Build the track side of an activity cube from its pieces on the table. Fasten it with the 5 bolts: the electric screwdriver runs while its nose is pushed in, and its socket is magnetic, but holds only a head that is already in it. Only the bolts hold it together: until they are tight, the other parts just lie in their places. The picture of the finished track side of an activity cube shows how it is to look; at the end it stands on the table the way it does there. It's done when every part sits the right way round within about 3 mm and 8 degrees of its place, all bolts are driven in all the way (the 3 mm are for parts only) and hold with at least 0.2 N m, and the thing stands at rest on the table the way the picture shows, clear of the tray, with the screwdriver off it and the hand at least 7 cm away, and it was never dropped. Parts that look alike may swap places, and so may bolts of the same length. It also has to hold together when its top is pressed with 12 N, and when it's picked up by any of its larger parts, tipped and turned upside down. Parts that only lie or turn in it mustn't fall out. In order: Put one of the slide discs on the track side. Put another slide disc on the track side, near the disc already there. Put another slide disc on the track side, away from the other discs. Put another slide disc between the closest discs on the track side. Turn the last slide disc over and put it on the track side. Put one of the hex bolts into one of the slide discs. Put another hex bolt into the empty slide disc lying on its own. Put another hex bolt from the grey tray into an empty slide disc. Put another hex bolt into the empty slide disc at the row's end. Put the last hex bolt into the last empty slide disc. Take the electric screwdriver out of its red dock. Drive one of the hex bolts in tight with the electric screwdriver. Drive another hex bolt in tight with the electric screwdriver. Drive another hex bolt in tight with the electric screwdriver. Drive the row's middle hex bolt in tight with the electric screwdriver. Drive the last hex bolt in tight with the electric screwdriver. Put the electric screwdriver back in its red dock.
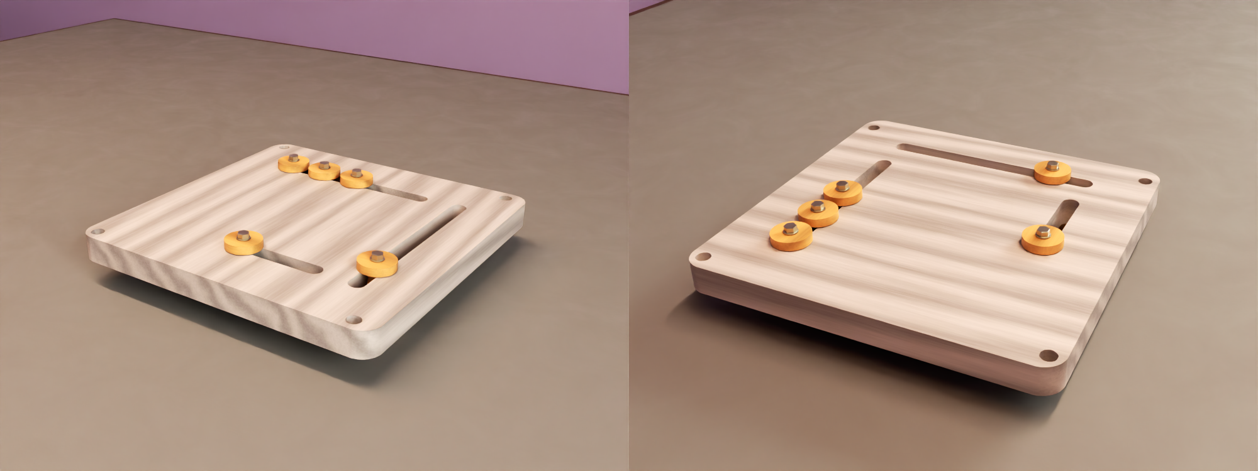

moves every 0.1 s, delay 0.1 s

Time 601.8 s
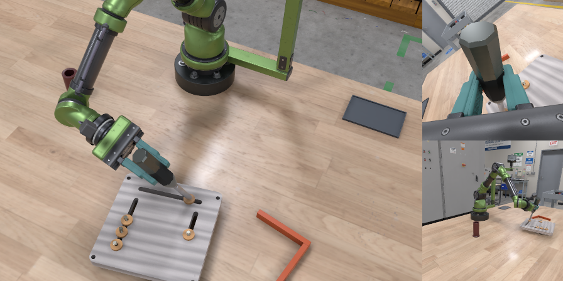C551 R478699389582521447443539428032e468633462

R500494497500500501500
R502489494499500504500
R505486490497500506500
R509484488495500509500
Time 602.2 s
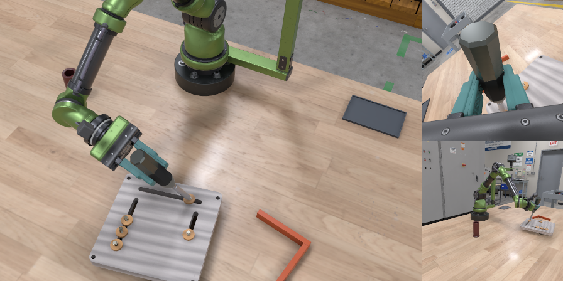C551 R478697387581523447442539428032e469633462

R512484486494501511500
R517486483494501513500
R520490482493500515500
R519494483493500514500
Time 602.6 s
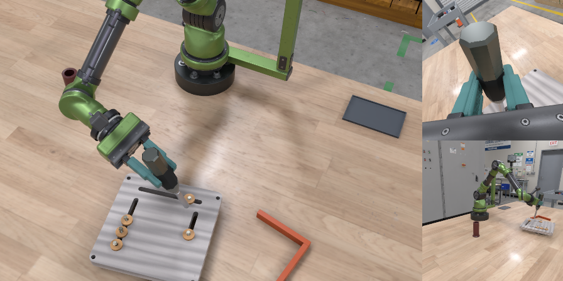C551 R483691381577531444437523426032e476628465

R517497486494500512500
R514500490496500510500
R510502493497500508500
R506503495
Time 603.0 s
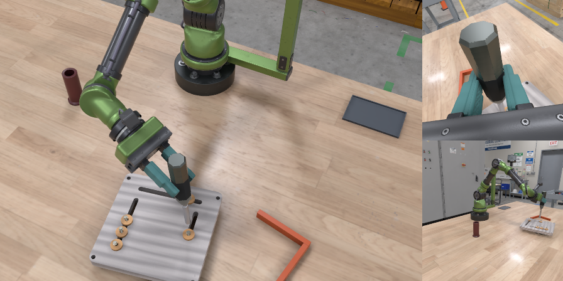C551 R491690375570540441434504425032e482625466

R503502497499499501500
hold
hold
hold
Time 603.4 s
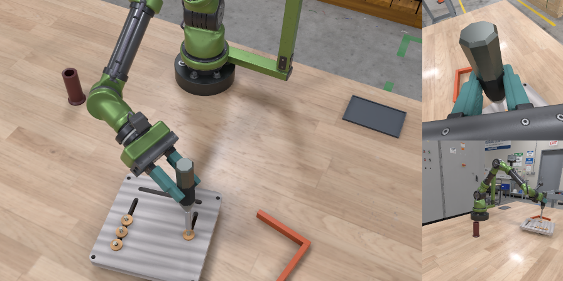C551 R492691374569542441435501424032e483625466

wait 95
R500500500
R500501499
R500503498
R500504498
R500505498
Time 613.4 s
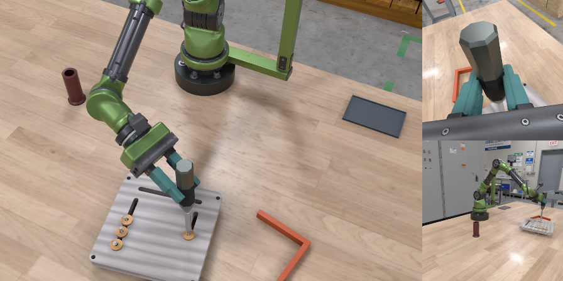C551 R492692373569542441435501424032e483626465

hold
hold
hold
hold
